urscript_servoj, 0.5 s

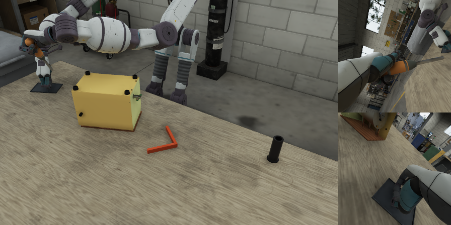R joints 39 53 -34 88 70 -49 -23, 692 -390 13, 0 0 -100, 82 58 0, 0, tips 24 49 133, 28 65 135, 9 55 83. L joints 74 1 -34 60 76 -56 -83, 924 -189 327, 54 -40 -74, 17 91 -37, 0, tips 85 -117 98, 31 -39 87, 7 -40 73. Torso joints 523. Base. Camera 1609 871 856, -71 -39 -58, -48 88 0
servoj([0.6874, 0.9196, -0.5913, 1.5323, 1.2140, -0.8551, -0.4040]) # right
rq_move(255) # right
set_thumb([0.024, 0.049, 0.133]) # right
set_index([0.028, 0.065, 0.135]) # right
set_middle([0.009, 0.055, 0.083]) # right
servoj([1.2988, 0.0251, -0.5946, 1.0423, 1.3258, -0.9754, -1.4522]) # left
rq_move(255) # left
set_thumb([0.085, -0.117, 0.098]) # left
set_index([0.031, -0.039, 0.087]) # left
set_middle([0.007, -0.040, 0.073]) # left
set_torso([0.523])
set_base([0.000, 0.000, 0.0000])

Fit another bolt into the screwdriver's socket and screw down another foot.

servoj([0.6946, 0.9318, -0.5852, 1.5509, 1.2174, -0.8729, -0.3902]) # right
rq_move(254) # right
set_thumb([0.024, 0.052, 0.132]) # right
set_index([0.028, 0.063, 0.134]) # right
set_middle([0.009, 0.055, 0.082]) # right
servoj([1.2999, 0.0257, -0.5956, 1.0421, 1.3253, -0.9793, -1.4452]) # left
set_thumb([0.084, -0.118, 0.099]) # left
set_index([0.032, -0.040, 0.081]) # left
set_middle([0.007, -0.046, 0.069]) # left
set_base([0.000, 0.000, 0.0001])
